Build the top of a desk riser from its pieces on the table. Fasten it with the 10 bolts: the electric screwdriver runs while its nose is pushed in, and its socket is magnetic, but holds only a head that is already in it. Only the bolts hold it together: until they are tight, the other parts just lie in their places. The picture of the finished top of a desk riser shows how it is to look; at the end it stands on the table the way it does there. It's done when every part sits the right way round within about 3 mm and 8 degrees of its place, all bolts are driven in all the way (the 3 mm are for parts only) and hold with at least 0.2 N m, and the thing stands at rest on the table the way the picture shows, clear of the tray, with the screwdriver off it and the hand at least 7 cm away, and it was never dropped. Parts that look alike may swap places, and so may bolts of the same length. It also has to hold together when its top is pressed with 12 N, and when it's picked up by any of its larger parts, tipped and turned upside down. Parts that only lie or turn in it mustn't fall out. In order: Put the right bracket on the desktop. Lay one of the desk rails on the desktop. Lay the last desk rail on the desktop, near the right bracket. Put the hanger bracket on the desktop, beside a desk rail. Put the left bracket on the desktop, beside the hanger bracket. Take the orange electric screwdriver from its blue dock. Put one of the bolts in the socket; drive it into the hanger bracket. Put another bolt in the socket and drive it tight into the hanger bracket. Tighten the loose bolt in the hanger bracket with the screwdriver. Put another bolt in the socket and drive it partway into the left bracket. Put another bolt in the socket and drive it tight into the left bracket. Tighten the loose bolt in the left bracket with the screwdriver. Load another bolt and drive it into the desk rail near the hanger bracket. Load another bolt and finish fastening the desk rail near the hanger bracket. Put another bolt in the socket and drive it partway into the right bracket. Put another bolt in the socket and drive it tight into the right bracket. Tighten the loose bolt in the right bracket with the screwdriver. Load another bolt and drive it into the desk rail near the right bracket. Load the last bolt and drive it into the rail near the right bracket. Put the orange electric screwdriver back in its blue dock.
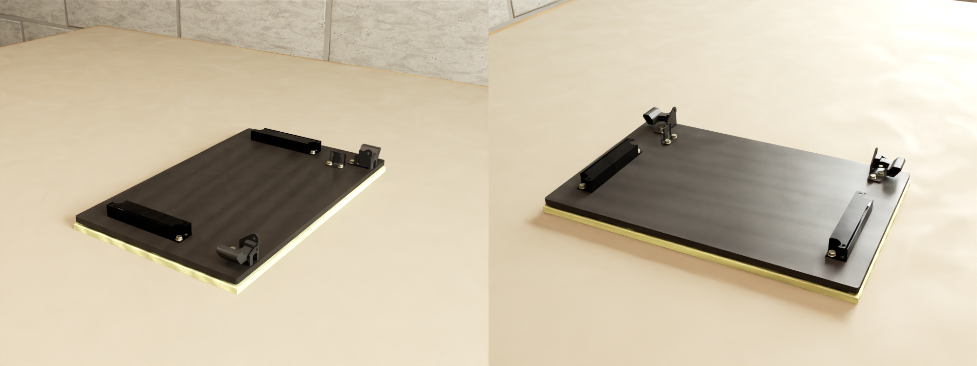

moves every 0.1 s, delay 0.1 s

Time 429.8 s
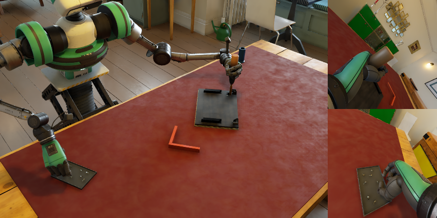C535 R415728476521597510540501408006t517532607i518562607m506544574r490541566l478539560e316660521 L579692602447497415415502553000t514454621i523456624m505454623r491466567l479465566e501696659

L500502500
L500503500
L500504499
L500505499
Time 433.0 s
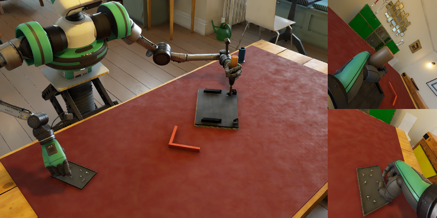C535 R415728476521597510540501408006t517532607i518562607m506544574r490541566l478539560e316660521 L579694601447498415415502553000t514454621i523456624m505454623r491466567l479465566e501696659

hold
hold
hold
hold
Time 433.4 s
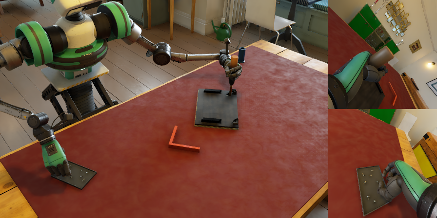C535 R415728476521597510540501408006t517532607i518562607m506544574r490541566l478539560e316660521 L579694601447498415415502553000t514454621i523456624m505454623r491466567l479465566e501696659

hold
hold
hold
hold
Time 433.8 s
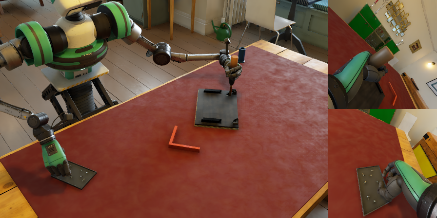C535 R415728476521597510540501408006t517532607i518562607m506544574r490541566l478539560e316660521 L579694601447498415415502553000t514454621i523456624m505454623r491466567l479465566e501696659

L500502500
L499499500
L499498497501500501500
L499500494503500500500
